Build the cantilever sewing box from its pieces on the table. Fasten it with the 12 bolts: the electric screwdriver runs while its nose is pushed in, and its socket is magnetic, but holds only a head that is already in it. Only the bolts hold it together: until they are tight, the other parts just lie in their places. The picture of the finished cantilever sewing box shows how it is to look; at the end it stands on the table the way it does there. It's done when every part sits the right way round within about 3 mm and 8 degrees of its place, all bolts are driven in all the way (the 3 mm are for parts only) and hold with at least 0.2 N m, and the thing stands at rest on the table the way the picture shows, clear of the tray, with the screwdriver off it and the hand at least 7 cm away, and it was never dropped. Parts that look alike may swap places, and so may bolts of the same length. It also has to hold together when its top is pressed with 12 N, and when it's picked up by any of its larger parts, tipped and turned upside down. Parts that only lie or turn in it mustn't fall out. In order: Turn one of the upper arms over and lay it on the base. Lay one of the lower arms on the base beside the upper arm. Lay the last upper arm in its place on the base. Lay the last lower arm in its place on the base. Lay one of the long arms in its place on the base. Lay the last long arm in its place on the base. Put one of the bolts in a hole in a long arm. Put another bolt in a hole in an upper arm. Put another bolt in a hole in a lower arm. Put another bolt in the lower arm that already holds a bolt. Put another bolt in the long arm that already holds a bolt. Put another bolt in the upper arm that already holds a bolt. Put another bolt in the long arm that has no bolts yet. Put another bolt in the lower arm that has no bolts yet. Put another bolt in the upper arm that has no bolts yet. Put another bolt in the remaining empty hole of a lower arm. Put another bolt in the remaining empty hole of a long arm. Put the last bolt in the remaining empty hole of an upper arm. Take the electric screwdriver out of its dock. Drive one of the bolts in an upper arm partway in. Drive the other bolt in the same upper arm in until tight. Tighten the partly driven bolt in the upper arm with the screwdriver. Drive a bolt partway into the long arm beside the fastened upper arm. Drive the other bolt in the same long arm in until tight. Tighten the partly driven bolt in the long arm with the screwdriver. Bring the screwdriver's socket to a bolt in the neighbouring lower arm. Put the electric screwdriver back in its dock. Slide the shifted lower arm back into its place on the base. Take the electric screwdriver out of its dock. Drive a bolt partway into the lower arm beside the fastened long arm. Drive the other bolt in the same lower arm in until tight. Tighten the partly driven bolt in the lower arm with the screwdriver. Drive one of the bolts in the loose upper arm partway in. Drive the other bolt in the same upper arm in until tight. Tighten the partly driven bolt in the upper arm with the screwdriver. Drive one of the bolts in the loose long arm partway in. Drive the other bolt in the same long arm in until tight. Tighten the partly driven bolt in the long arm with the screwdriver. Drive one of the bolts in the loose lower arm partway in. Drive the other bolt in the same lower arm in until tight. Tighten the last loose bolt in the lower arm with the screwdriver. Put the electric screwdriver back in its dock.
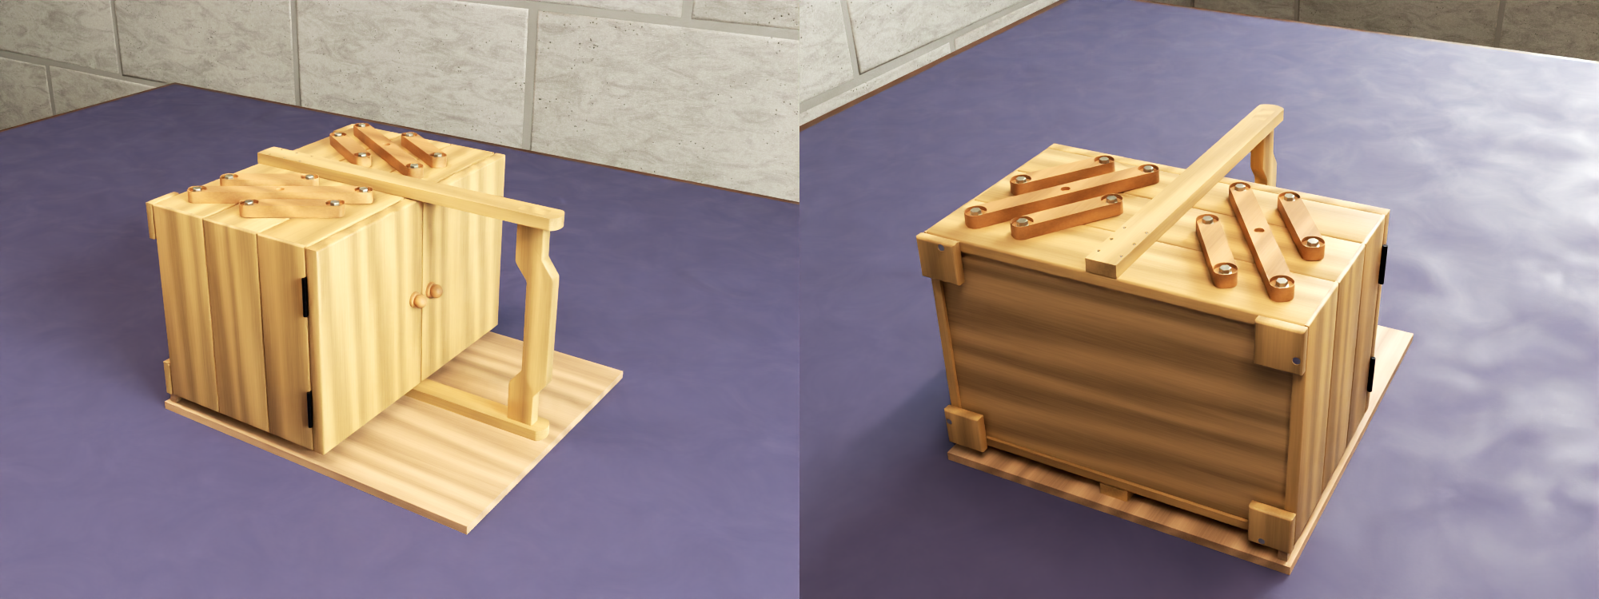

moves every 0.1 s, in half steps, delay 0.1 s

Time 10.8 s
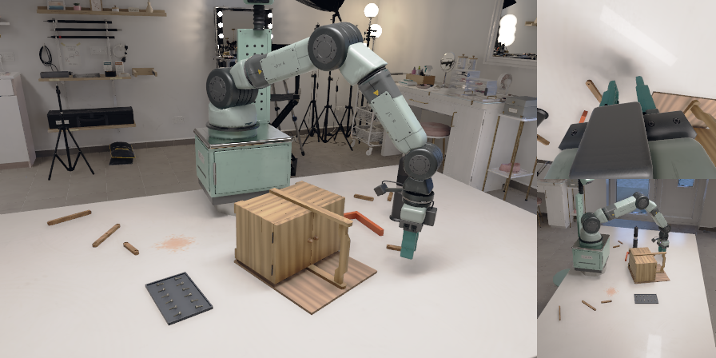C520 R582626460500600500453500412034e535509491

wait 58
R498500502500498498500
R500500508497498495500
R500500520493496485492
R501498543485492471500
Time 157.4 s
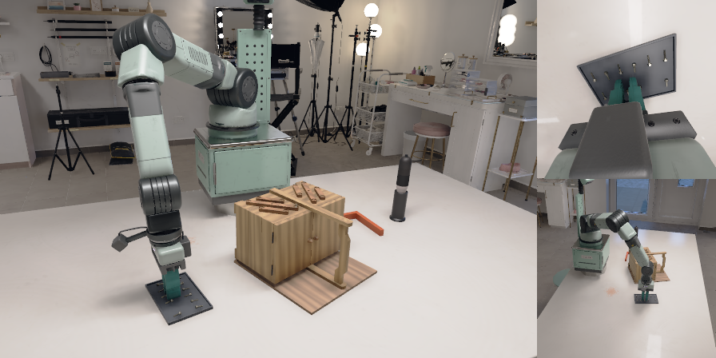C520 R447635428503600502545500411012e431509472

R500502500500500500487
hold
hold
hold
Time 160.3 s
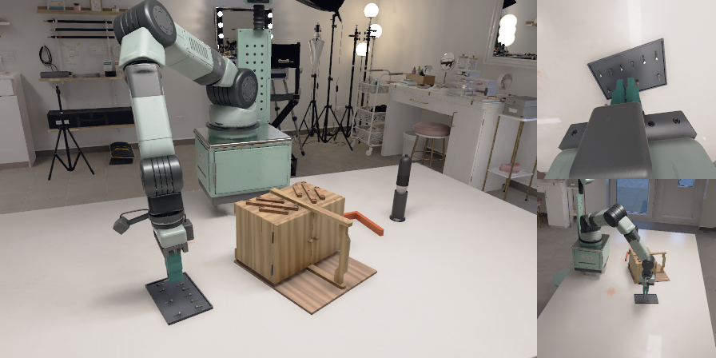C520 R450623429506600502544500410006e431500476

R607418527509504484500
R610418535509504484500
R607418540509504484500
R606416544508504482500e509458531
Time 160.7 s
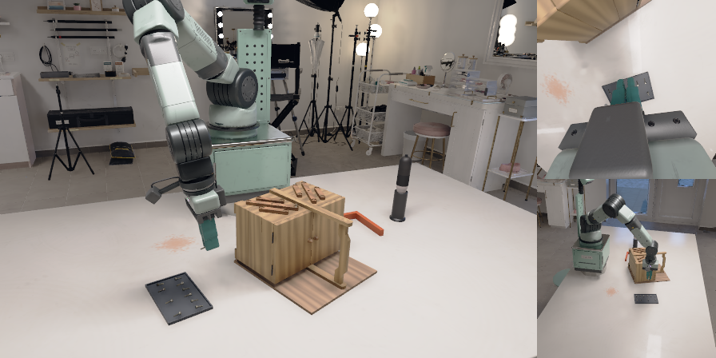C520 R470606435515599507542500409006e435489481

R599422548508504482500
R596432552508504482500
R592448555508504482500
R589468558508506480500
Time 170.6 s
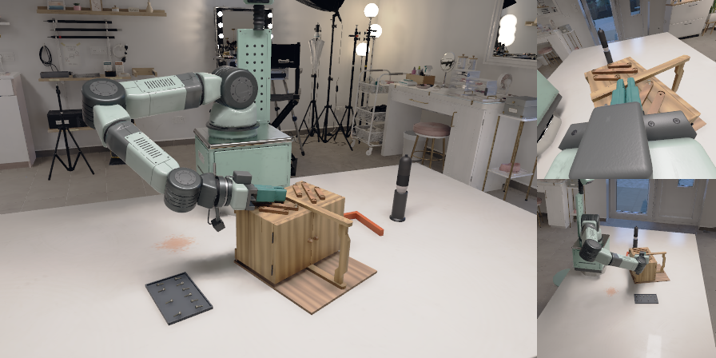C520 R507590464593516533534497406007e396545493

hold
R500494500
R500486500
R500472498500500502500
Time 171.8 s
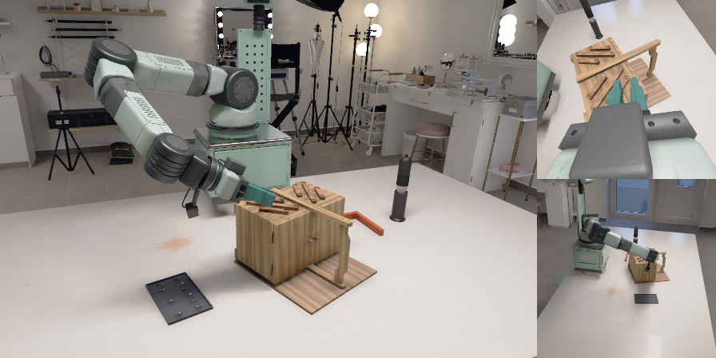C520 R497586443579552532538499408017e408520484

R417572430477494552500
R411584442477494554500
R408584457477496552500
R404584472474494551500
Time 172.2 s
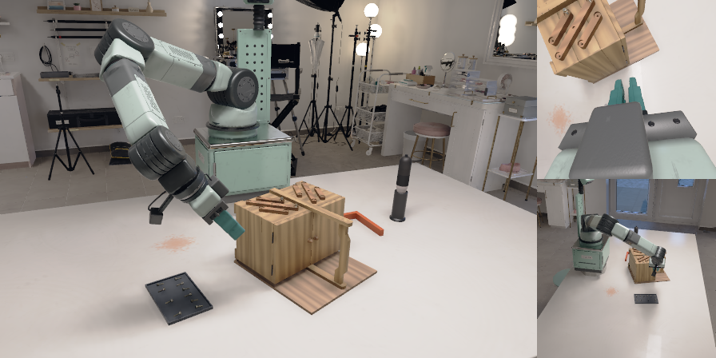C520 R480599428553582524543499410012e418512478

R400584483475494553500
R406580494476494548500
R417578504479494544500
R441574509485496532500
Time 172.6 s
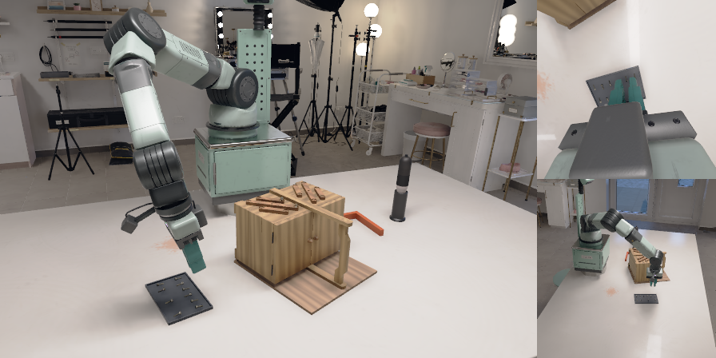C520 R460616423519598510547499412012e425506476

R467566507490498519500
R485548505
R495528503
R498512502
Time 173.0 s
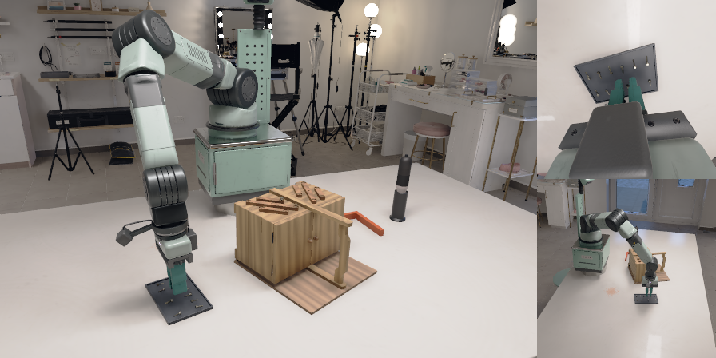C520 R451629424504600502549500413012e430508472

hold
hold
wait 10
R500502500
R498508498500502500500
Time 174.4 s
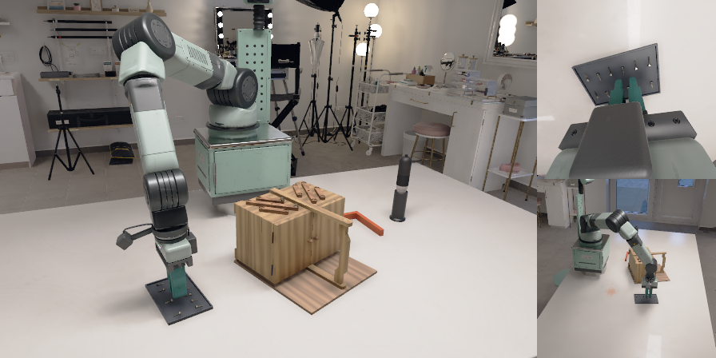C520 R451630425504600502549500413012e430509472

R495512495500504500500
R495514495
R497514497
R498512500
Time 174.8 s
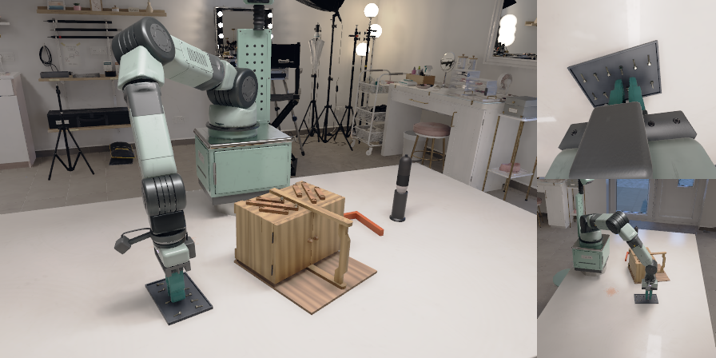C520 R450633424504600502547500412012e430511471

R498510500
R500506500
R500504500
hold
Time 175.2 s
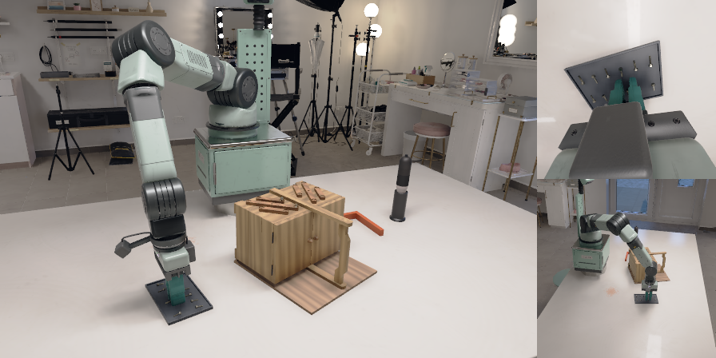C520 R450635424504600502547500412012e430512470

R500502500
R500502500500500500488
hold
hold
hold
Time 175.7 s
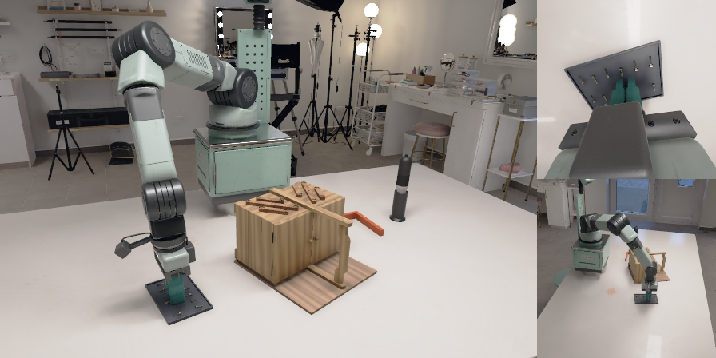C520 R450635424504600502547500412006e430512470

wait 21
R500498500
R500492500
R502472500
R506448501
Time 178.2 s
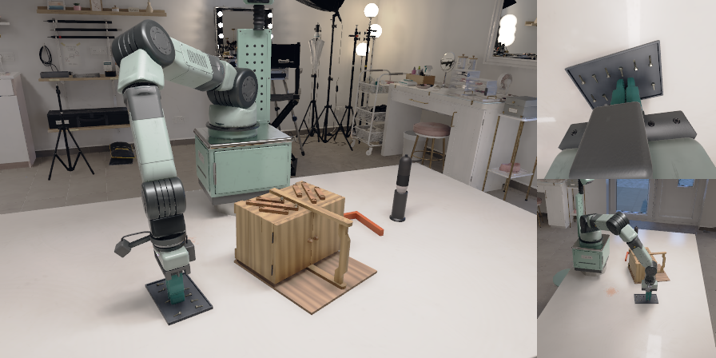C520 R450634424504600502547500412006e430512471

R525432503503502497500
R551422507505502493500
R579418513507504486500e506456519
R600416519509506484500
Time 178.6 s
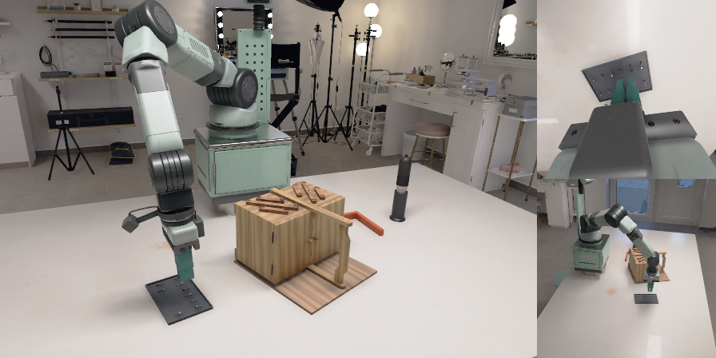C520 R457619425507600503546500411006e431502474

R612412524510506481500
R614410532510504479500
R607414538510504479500
R606414542510506479500
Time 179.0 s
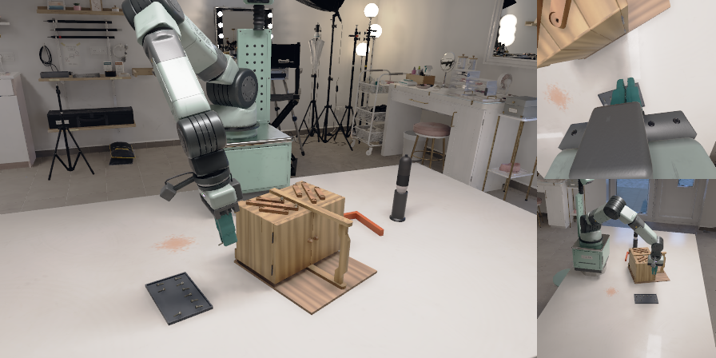C520 R481600431521597509542500409006e435493478

R603426547510506481500
R601442549510506479500
R600464553510506479500e503492505
R590484556508506480500
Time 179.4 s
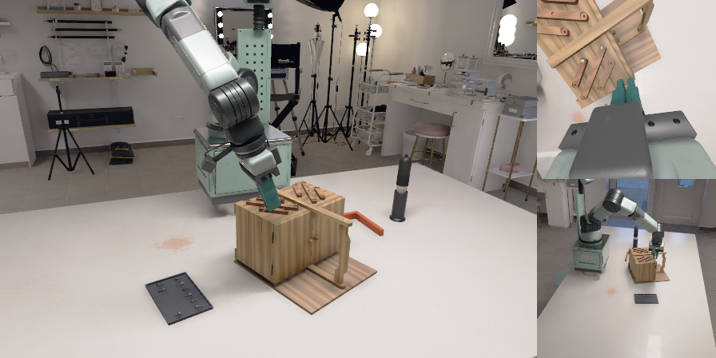C520 R503586441535593514538500408006e438485483

R582496555508506482500
R573498553506506482500
R553498544505504487500
R531498528502502491500
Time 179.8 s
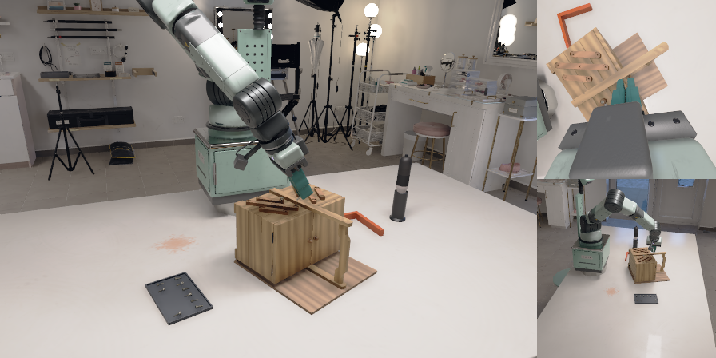C520 R519585452547587517534500406006e439485482

R515500513
R505500503502500498500
hold
hold
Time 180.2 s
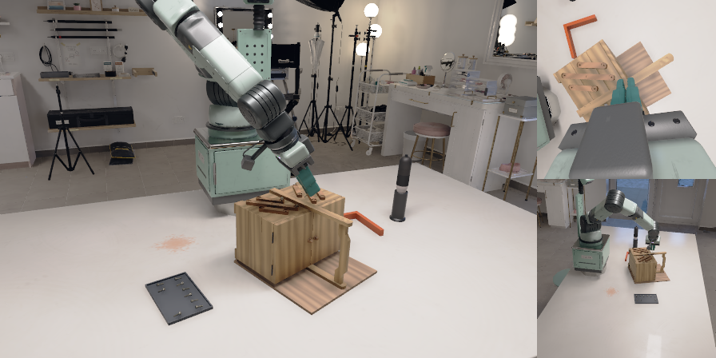C520 R522585455550585518534500406006e439486481

hold
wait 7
R496500499501500496500
R491500496504500489500
R478500493511500469500
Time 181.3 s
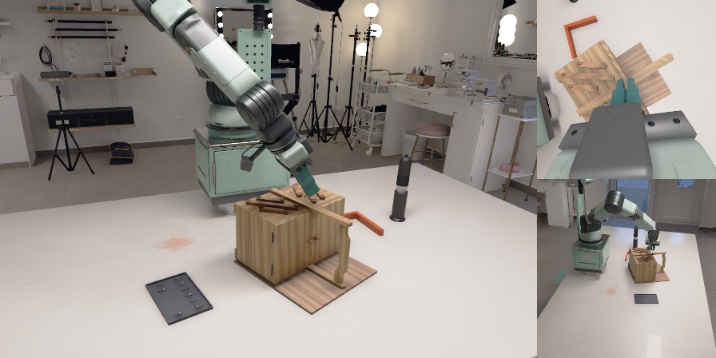C520 R522585455551584519534500406006e438487481

R467500489519502449500
R455504483526502435500
R453506482527500428500
R458510485525500429500
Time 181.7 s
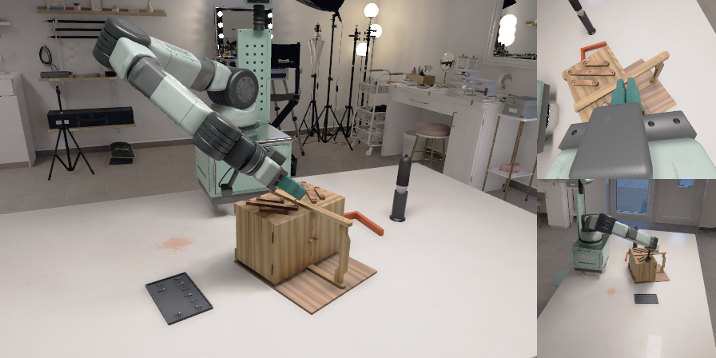C520 R514585452578555529534502406006e415511481

R469510491523502437500
R480510494518502453500
R491506496510500473500
R498504498504500489500
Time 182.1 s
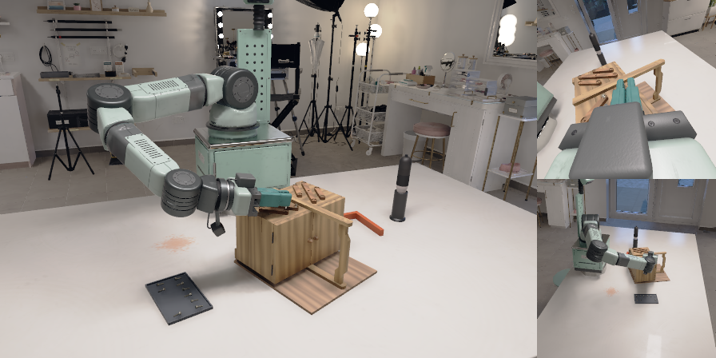C520 R508587450593515533533502406006e402547486

R500504500
hold
R500502498
hold
hold
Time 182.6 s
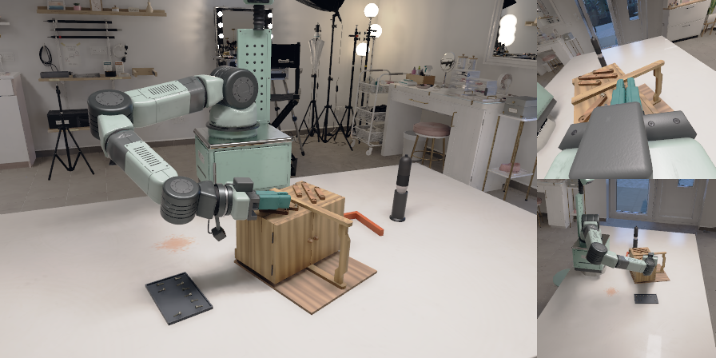C520 R508588450593513533533502406006e402551487

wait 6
R500502500
R500504500
R500506500
R500506500
hold
